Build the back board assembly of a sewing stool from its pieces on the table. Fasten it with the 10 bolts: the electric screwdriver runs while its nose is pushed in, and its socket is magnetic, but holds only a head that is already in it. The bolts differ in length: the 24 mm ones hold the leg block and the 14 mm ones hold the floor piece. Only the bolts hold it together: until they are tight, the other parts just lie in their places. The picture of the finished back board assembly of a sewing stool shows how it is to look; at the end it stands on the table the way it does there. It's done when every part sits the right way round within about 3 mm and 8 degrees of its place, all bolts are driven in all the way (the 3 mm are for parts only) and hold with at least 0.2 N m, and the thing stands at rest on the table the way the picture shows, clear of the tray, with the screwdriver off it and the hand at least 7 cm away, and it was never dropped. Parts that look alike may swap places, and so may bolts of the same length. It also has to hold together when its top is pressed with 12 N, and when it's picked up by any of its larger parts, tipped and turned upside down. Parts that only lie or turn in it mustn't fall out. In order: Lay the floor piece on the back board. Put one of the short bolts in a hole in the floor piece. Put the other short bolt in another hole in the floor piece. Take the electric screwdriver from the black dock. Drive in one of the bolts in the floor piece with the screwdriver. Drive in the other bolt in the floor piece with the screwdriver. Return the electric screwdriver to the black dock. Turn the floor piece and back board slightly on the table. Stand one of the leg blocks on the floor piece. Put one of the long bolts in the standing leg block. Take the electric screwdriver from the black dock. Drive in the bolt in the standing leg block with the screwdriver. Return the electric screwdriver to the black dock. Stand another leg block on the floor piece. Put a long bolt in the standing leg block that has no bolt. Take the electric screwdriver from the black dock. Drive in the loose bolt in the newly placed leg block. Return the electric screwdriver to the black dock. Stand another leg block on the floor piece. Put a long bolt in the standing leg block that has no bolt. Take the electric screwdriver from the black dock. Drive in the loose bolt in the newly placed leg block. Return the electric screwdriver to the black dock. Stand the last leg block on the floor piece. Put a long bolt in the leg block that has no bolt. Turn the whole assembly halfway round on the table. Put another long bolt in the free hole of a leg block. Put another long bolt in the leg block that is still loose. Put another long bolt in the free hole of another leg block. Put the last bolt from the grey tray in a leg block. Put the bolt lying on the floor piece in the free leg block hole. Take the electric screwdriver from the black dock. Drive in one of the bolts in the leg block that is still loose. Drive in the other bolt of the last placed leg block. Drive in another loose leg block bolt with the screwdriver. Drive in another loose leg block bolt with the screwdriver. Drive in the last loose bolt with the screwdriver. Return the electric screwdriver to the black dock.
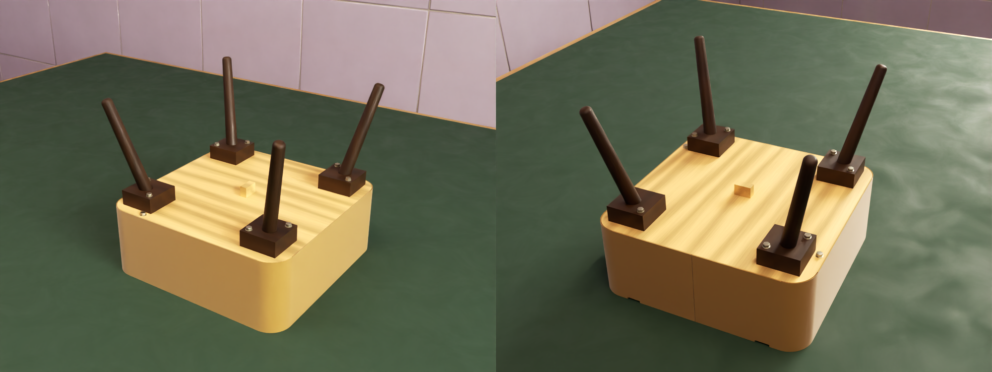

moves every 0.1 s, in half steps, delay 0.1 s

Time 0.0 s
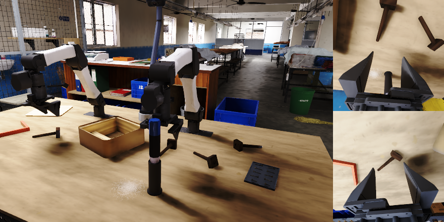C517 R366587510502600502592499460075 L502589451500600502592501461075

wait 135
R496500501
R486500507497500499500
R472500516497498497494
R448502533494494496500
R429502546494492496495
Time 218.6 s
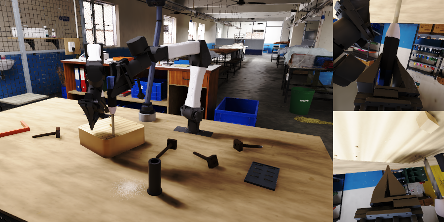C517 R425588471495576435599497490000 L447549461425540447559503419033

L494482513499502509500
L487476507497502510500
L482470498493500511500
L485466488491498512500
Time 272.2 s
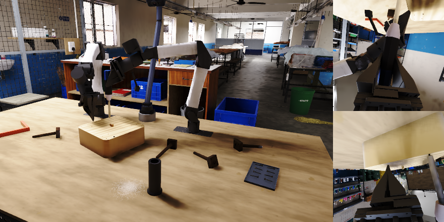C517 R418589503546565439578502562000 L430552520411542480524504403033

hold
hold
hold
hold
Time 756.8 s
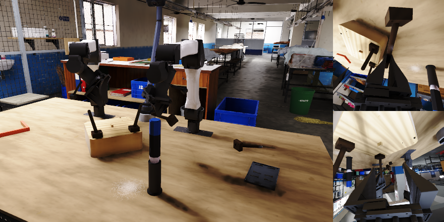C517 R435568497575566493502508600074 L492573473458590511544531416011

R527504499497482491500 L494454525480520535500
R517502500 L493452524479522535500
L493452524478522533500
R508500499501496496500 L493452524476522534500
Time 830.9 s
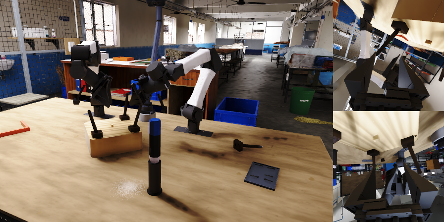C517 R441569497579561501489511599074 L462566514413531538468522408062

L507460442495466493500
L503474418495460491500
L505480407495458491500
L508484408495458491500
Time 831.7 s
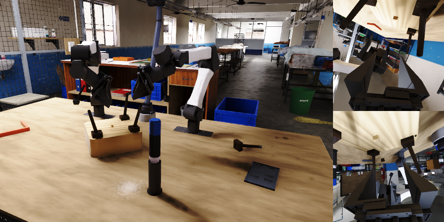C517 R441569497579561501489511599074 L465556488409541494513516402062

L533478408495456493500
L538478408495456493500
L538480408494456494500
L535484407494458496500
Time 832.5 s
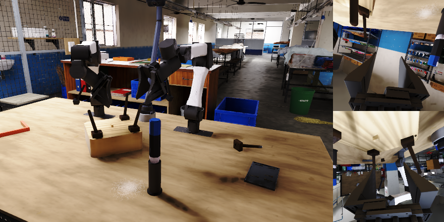C517 R441569497579561501489511599074 L478555452431547445565507424062

L546526397493458498500
L549530400493456498500
L557536403493456498500
L558544412496458499500
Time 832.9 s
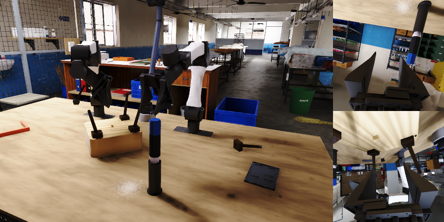C517 R441569497579561501489511599074 L487559433449545427583502444062

L555540417496462499500
L546530420496466499500
L532524434498476501500
L515516446498486501500
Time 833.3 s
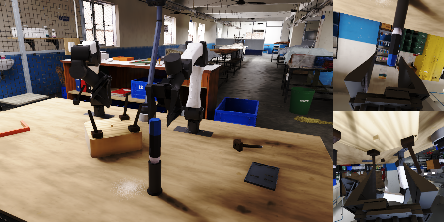C517 R441569497579561501489511599074 L495564420465542416592500461062

L502504457
L499496466
L500492477
hold
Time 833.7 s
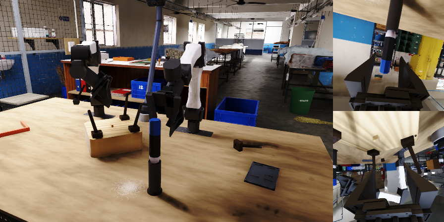C517 R441569497579561501489511599074 L496568414469543415594500466062

hold
L502494489
hold
hold
L502492489
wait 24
L502494489499496503496
L499496485
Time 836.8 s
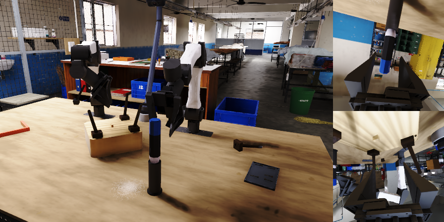C517 R441569497579561501489511599074 L496568413469542415594500466062

L496500482498498501492
L494502477
L490502472496500501497
L488502466
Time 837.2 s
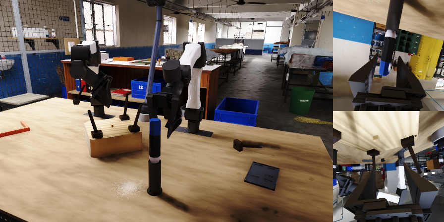C517 R441569497579561501489511599074 L495569411469543415594500466049

L487502464
L487502464
L488502466498500501497
L489500470
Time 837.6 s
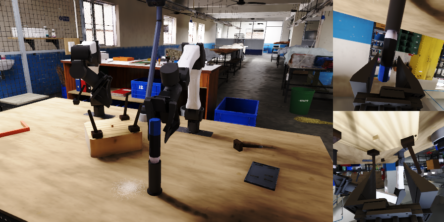C517 R441569497579561501489511599074 L493571406469542415594500466046

L489500474
L491500480
L492498484
hold
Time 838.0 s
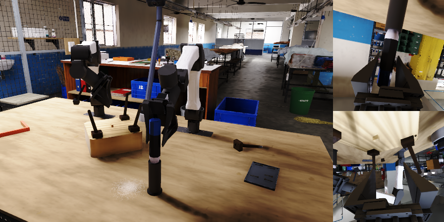C517 R441569497579561501489511599074 L492571403469542415594500466046

L497496491
hold
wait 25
L495498493498500501460
L495498493498500501460
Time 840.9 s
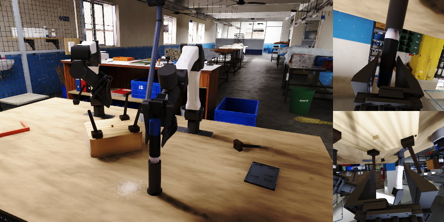C517 R441569497579561501489511599074 L491571402469542415594500466046

L497498492498500501460
L499498492498500501490
L495498493498500501490
L495498493497502499490
hold
hold
hold
L497498492498500501500
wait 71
R503502501502500499493 L497496492
R501504502501504502500 L497474492492500503500
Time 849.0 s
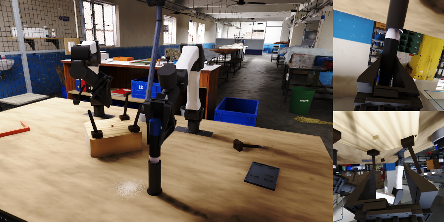C517 R441569497579561501489511599074 L492571402469542415594500466033

R496508501502510506481 L496446489487500505500
R492518503501518510500 L495420487481500507500
R493524505502528512477 L494394483475500507500
R493526505501536510500 L493376481473500507500
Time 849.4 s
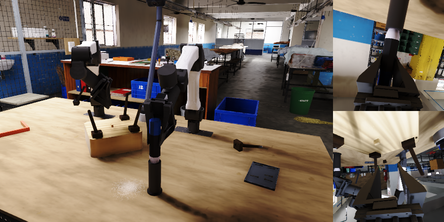C517 R440572497577564497497509600038 L491570402469542415594500466033

R494526502503540508482 L493360481
R494526500502542506500 L491352480473500507500
R496526499503544503492 L488352479473500507500
R496524501502542499500 L488350479475500507500
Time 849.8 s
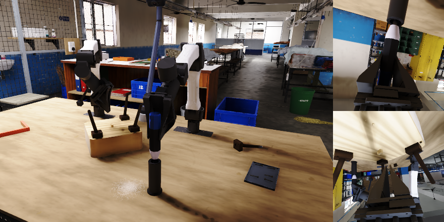C517 R439578497570568479522506597000 L491563402469544416594500466033

R499520503499540496500 L489352481
R499516504497540492500 L490358482
R501514504499538490500 L489368487
R504514501499530490500 L484368502479504505500
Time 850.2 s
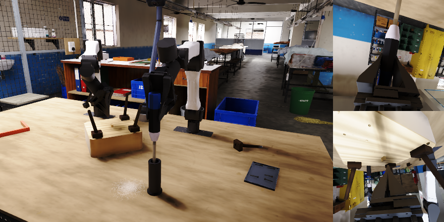C517 R438582497565567464545504589000 L491549402469542415594500466033

R508516497497522492500 L473358520477510508500
R509524497499512496500 L459358540475518509500
R509530495502506499500 L447366559475524509500
R509526495 L444368581477528508500
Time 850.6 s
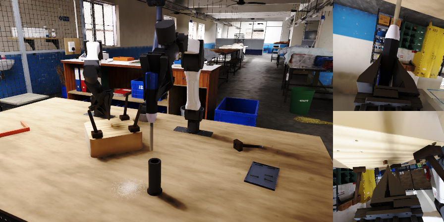C517 R439585497562563454558502582000 L487537406465542416592500461033

R508522497 L447360597476530511500
R504520501 L455354601471530514500
L461356599469528515500
L466362603471528514500
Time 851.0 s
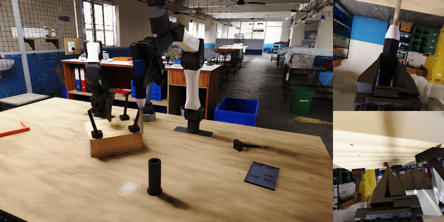C517 R441587496562563454558502581000 L477528424450545426583501444033

L468374607475530513500
L467396609479530514500
L465416610481530513500
L461426611481530513500
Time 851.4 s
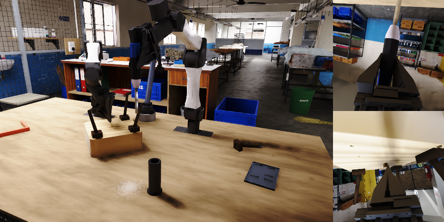C517 R441587496562563454558502581000 L472519441439543434574501432033

L458434615484532514500
L463442613486530514500
L472448607486528514500
L480454611486528514500
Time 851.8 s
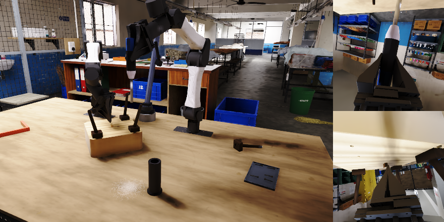C517 R441587496562563454558502581000 L465516462427543446560502420033

L485456614486528515500
L491456618487530517500
L496456616489530517500
L503460609489530517500
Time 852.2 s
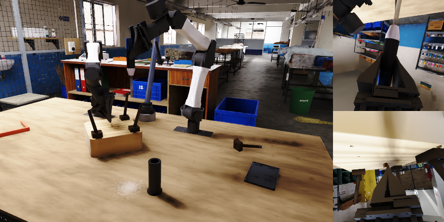C517 R441587496562563454558502581000 L462516483418543461544502410033

L503468603491530518500
L491476582492526520500
L473484561491518522500
L448500538492512524500
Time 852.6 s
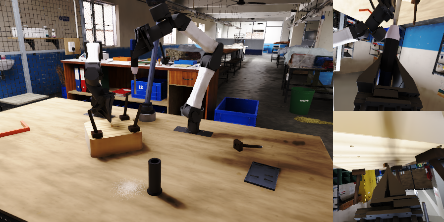C517 R441587496562563454558502581000 L463518503412543479525502403033

L431518527493508524500
L428526519495506523500
L437522520495506523500
L454508519
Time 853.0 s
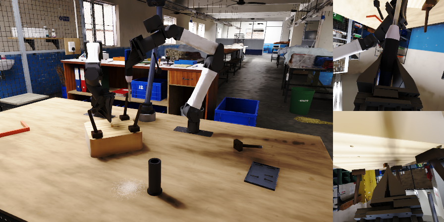C517 R441587496562563454558502581000 L453532510411543485517502402033

L470492517496502525500
L484476514
L491464512
L492454507
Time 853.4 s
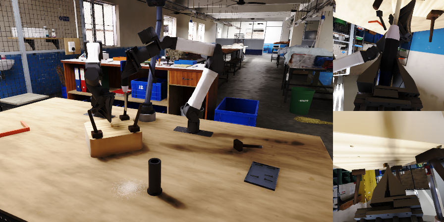C517 R441587496562563454558502581000 L450540513411543487516502401033

L491450503
hold
L485446501
hold
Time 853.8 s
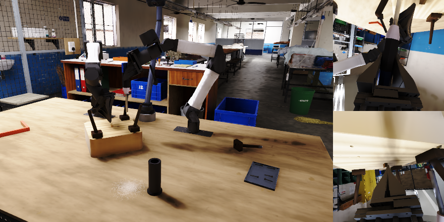C517 R441587496562563454558502581000 L451542514411543487515502401033

hold
hold
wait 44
L486442496497498527500
L485442495
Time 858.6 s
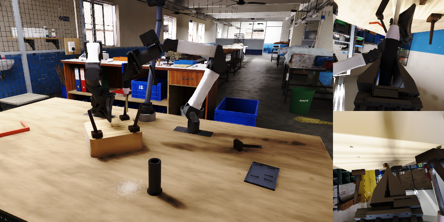C517 R441588496562563454558502581000 L451542514411543487515502401033

L485444495
L485446495499498526500
L487448494
L489448493
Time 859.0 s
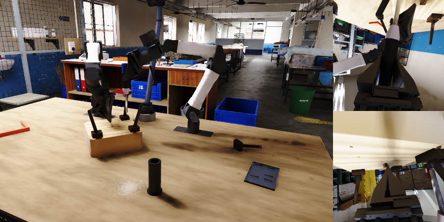C517 R441588496562563454558502581000 L451543514410542487516502401033

L489448493
L487448494
L488450496
L486450496
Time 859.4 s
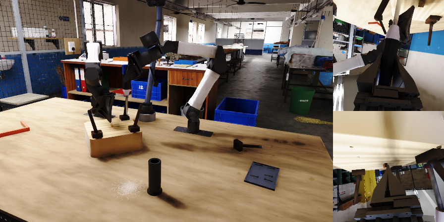C517 R441588496562563454558502581000 L451544513410542486516503401033

L487452498498500524500
L487454498499500522500
L489456498498502520500
L489460498
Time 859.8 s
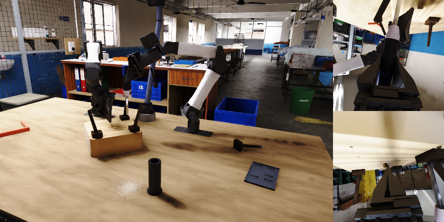C517 R441588496562563454558502581000 L452545513411543486517503401033

L489462500498500518500
hold
hold
hold
hold
hold
hold
hold
hold
hold
hold
hold
hold
hold
hold
hold
R501510502
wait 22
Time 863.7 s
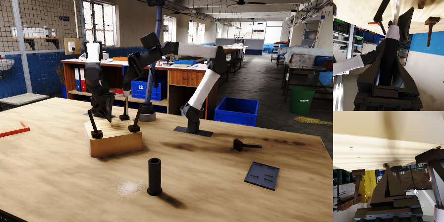C517 R441588496562563454558502581000 L452545513410542487516503401033

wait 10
L493470498498500513500
L501484502500500506500
L506494506501500502500
L508496506
hold
L501492510502502506500
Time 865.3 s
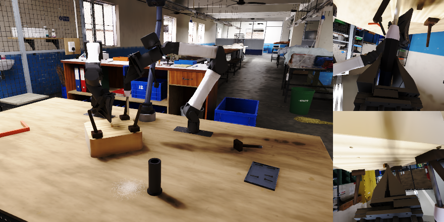C517 R441588496562563454558502581000 L453545514411543487516503401033

L494484508503500508500
L486470503500500513500
L480460497498498518500
L480460490495498517500
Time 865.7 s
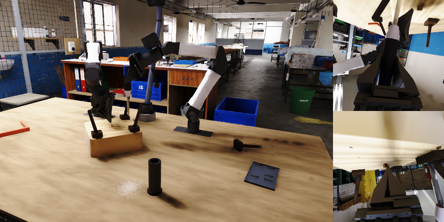C517 R441588496562563454558502581000 L453545514411543487517503401033

L482462485495498515500
L487466488494500513500
L493474487495500510500
L501486491498500505500
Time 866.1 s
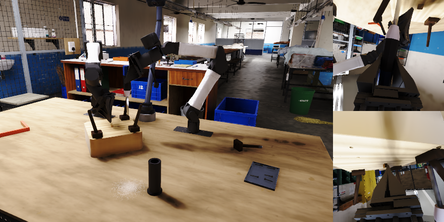C517 R441588496562563454558502581000 L452545513411543486517503401033

L505494496499500503500
L508494504499500503500
L505494509501500504500
L501492510
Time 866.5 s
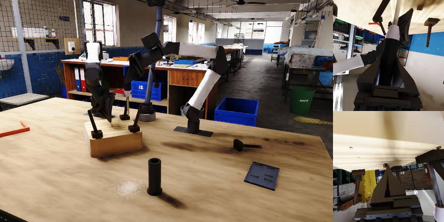C517 R441588496562563454558502581000 L453545514411543487516504401033

L495484510501500508500
L486472507500502513500
L478464504499502515500
L475460500498500518500
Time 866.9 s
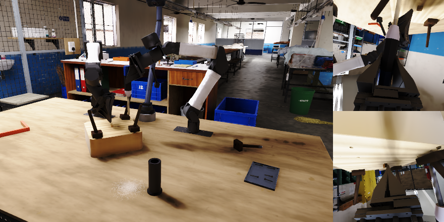C517 R441588496562563454558502581000 L453545514411543487516504401033

L475458496
L478460491495500517500
L483462487495498515500
L489466487494500513500
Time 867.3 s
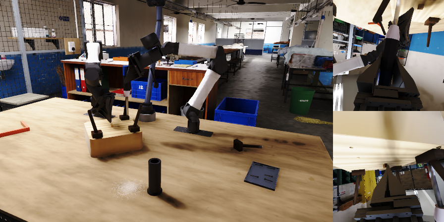C517 R441588496562563454558502581000 L452546513411543486517503401033

L496470489495500510500
L504482492498500507500
L508490499499500504500
L506490506501500504500
